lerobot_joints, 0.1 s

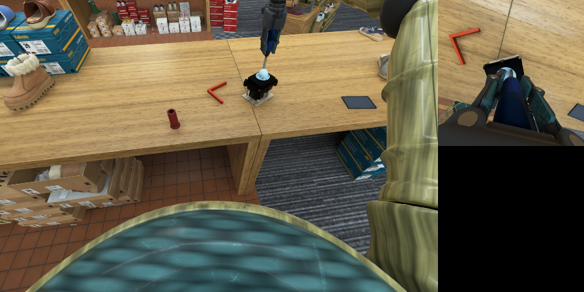R joints 113 16 49 52 -51 -80 12, 991 -175 247, -1 0 -100, 20 -98 0, 31. Torso joints 577. Base. Camera 124 3 656, 59 3 -81, 6 -100 0
{"j1.pos": 113.3, "j2.pos": 16.4, "j3.pos": 48.8, "j4.pos": 52.2, "j5.pos": -50.8, "j6.pos": -79.9, "j7.pos": 12.2, "grip.pos": 28, "t1.pos": 576.6, "forward.pos": 0.0, "left.pos": 0.0, "turn_left.pos": 0.0}

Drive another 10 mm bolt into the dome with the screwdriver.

{"j1.pos": 113.2, "j2.pos": 15.6, "j3.pos": 48.9, "j4.pos": 50.3, "j5.pos": -50.5, "j6.pos": -80.9, "j7.pos": 11.5, "grip.pos": 0, "t1.pos": 576.9, "forward.pos": -0.2, "left.pos": 0.0, "turn_left.pos": 0.0}
